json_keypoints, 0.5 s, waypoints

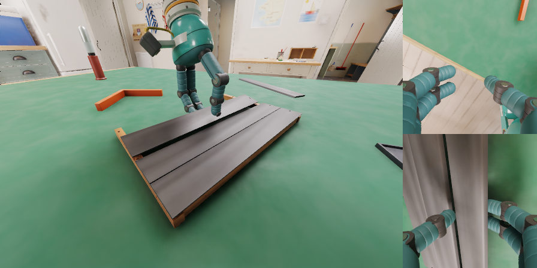R 430 -13 32, -29 -25 -93, 71 60 -38, 34, tips 0 -26 145, 12 25 146, -12 25 147. L 400 400 258, 0 0 -100, 3 -100 0, 34, tips 0 26 145, 12 -25 147, -12 -25 147. Base. Camera 180 -1 134, 84 -1 -54, -1 -100 0
{"right": {"points": [464.1, 17.1, 142.8, 410.6, -28.8, 42.0, 448.9, 3.6, 21.5], "thumb": [0.0, -26.2, 145.3], "index": [11.5, 24.9, 146.4], "middle": [-11.5, 25.1, 146.6]}, "left": {"points": [399.8, 399.9, 378.0, 401.0, 373.0, 258.0, 399.6, 427.1, 258.1], "thumb": [0.0, 26.2, 145.3], "index": [11.5, -25.0, 146.7], "middle": [-11.5, -25.1, 146.6]}, "base": [0.0, 0.0, 0.000]}

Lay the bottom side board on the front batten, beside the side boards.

{"right": {"points": [459.5, 13.4, 144.3, 406.2, -32.5, 43.2, 445.0, 0.5, 22.7], "thumb": [0.0, -26.8, 145.2], "index": [11.5, 25.1, 146.3], "middle": [-11.5, 25.7, 146.5]}, "left": {"points": [399.8, 399.9, 378.3, 401.0, 373.2, 258.2, 399.6, 427.0, 258.3], "thumb": [0.0, 26.1, 145.3], "index": [11.5, -25.3, 146.4], "middle": [-11.5, -25.2, 146.5]}}
